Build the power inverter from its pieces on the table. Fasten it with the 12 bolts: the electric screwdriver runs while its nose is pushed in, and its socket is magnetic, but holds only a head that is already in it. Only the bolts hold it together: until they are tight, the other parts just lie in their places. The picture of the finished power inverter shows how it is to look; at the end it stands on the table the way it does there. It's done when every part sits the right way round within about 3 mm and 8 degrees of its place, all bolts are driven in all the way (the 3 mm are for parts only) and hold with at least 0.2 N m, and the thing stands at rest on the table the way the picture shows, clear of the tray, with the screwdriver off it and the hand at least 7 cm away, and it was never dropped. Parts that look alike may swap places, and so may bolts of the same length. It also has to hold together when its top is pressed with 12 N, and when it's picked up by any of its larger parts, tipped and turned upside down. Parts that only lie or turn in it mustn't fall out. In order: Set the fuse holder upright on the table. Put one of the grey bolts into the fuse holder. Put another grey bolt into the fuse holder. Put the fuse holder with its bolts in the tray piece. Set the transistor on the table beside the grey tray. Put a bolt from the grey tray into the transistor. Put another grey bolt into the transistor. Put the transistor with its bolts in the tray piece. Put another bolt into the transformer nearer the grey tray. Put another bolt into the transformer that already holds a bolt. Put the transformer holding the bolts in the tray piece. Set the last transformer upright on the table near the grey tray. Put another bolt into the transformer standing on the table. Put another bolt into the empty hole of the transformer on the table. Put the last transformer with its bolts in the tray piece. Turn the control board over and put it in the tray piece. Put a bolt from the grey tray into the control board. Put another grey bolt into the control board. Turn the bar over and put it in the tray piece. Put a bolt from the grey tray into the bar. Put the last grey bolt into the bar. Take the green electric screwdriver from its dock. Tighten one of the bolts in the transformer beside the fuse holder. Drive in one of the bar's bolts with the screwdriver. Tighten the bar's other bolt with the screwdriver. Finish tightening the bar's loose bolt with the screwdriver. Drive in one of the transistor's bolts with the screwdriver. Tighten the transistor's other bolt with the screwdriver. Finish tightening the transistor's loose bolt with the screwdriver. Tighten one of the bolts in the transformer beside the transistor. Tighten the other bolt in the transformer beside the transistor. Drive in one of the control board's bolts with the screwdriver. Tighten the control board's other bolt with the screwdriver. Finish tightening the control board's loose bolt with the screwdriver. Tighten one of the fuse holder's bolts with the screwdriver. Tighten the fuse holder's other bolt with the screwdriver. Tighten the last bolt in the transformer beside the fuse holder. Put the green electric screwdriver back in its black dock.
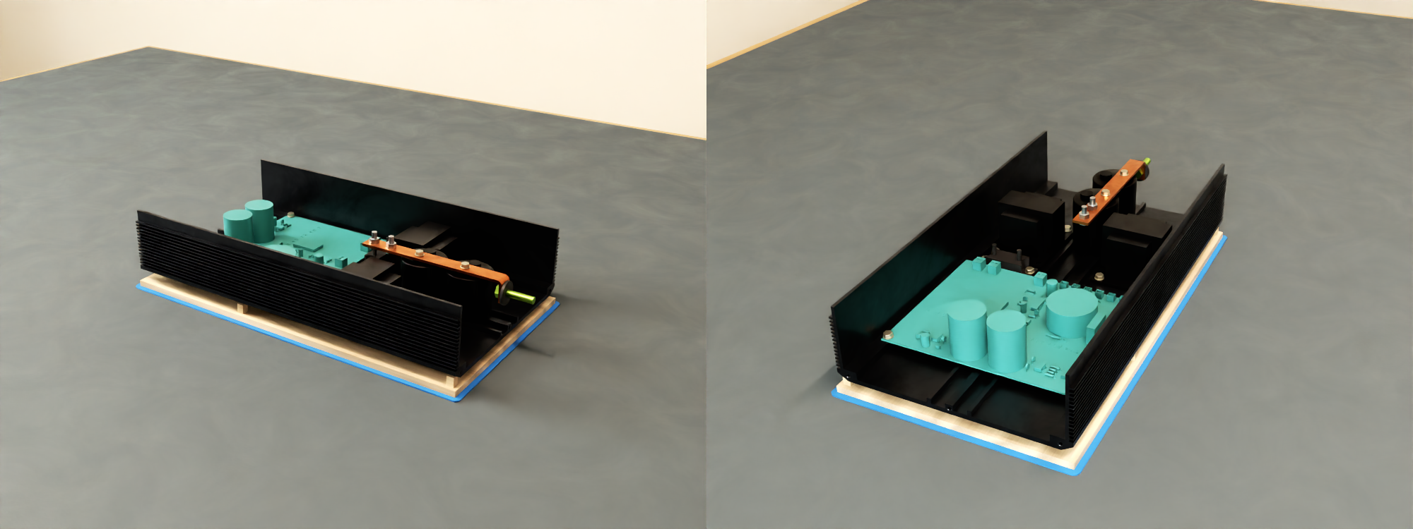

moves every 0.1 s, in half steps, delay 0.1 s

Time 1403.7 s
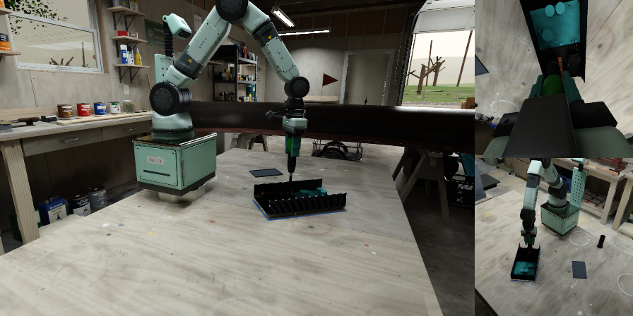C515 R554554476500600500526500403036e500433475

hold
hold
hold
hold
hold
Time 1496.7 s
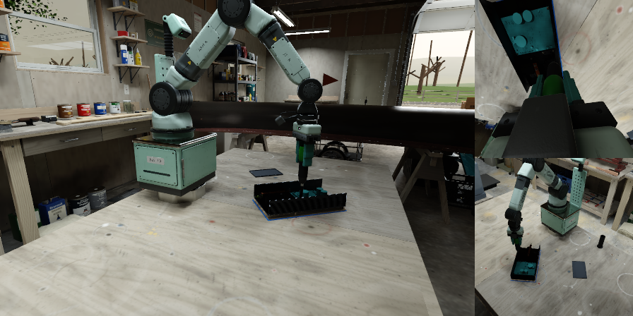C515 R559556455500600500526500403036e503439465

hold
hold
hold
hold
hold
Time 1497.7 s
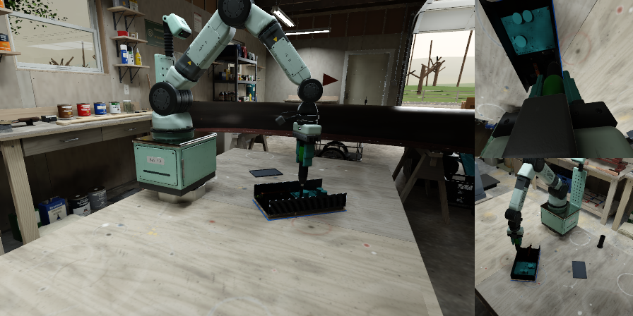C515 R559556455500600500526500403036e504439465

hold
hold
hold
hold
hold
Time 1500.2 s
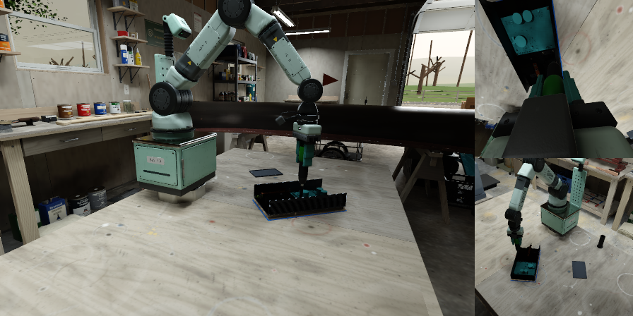C515 R559556455500600500526500403036e504439465

hold
hold
hold
hold
hold
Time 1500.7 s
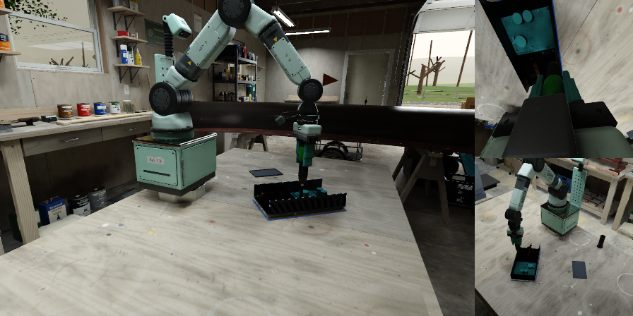C515 R559556455500600500526500403036e504439465

hold
hold
hold
hold
R498508500
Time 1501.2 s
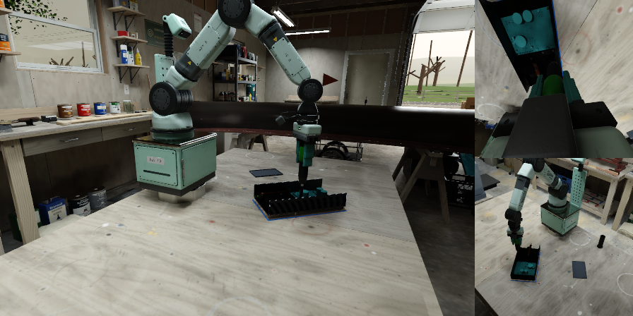C515 R559556455500600500526500403036e504439465

R500500500
R500488502
R498472502
R498450502
R500426502
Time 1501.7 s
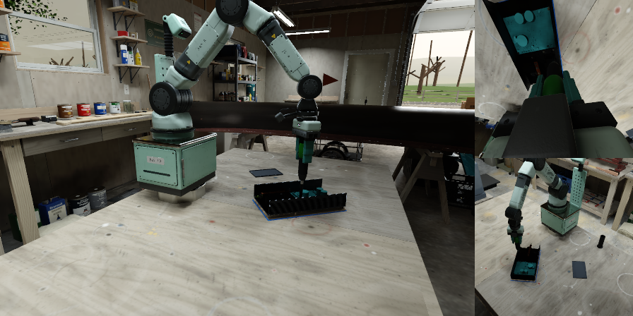C515 R559550455500600500526500403036e500436466

R499418508500498500500
R490424521500494500500
R478440539500490500500
R466456560500488500500
R460474577500486500500
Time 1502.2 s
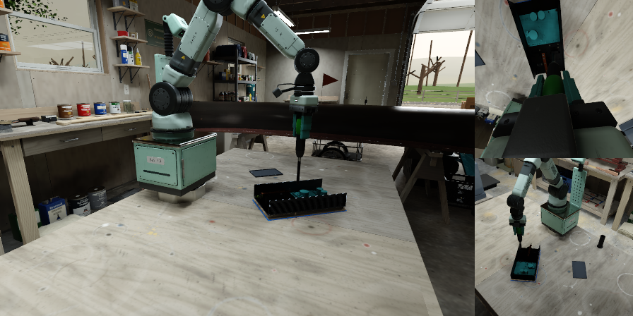C515 R554533464501600500532500405036e489426472

R461488587500486500500
R466496594500484500500
R473498602500484502500
R479498599500484502500
R479496605502482500500
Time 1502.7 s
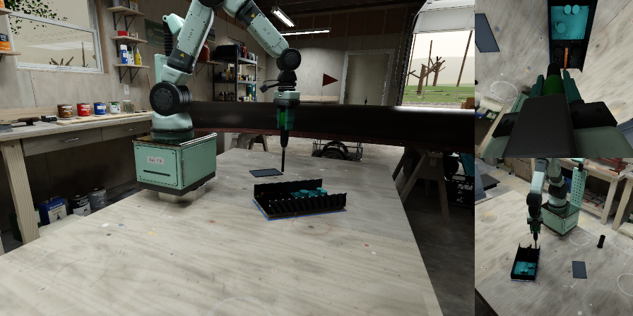C515 R546531489500600500546500411036e483422482

R481496605502482500500
R479500605500482500500
R477502607500480500500
R473500605500480500500
R469498600500480500500
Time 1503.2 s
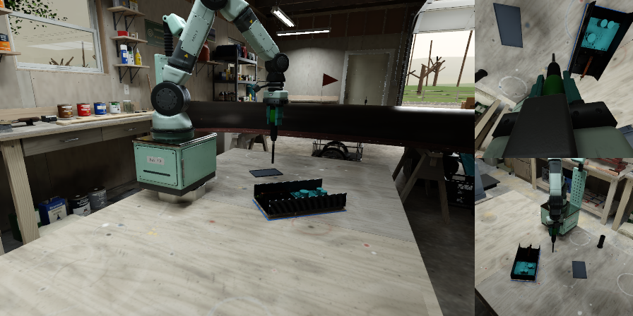C515 R540532518500600500561500421036e482422491

R462500597502478500500
R456500593502480500500
R450498594500480500500
R445496588500480500500
R437496587502480502500
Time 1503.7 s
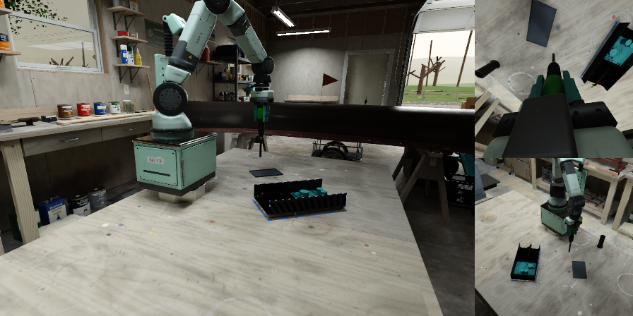C515 R527532544501600500575499434036e481422500

R429494584500480502500
R424492581500480500500
R422488577502480500500
R419486567502480500500
R418484559500480500500
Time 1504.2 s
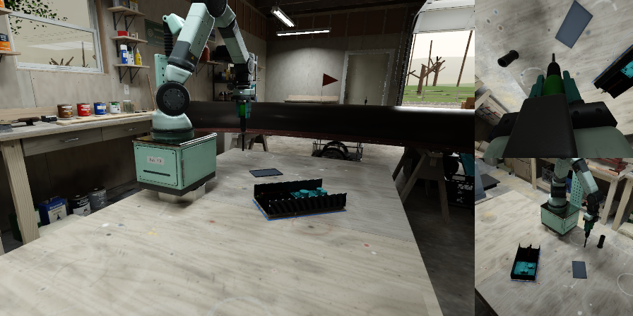C515 R506529566500600501587500450036e476422507

R413482556500480500500
R408482556500478500500
R407482552500478500500e496502515
R411482550500480502500e510508515
R421486549500484502500
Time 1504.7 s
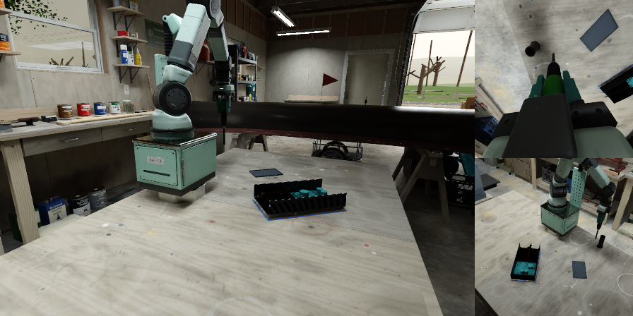C515 R484526579501600500594499466036e473421512

R429492548500486500500e505512530
R444498540500488500500
R461500530502490502500
R480502518e510510515
R491502509500498500500
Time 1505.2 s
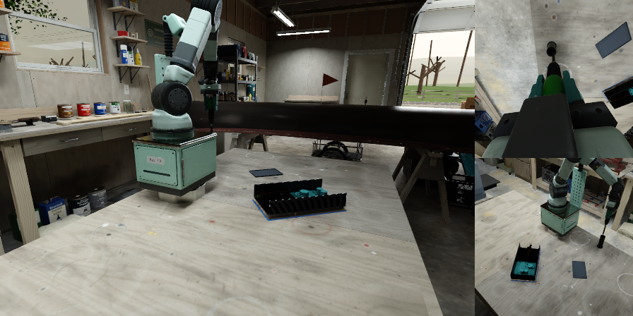C515 R469525590500600501597500478036e475425519

hold
R500498500
hold
hold
R500498500
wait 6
R498500500
R498506498
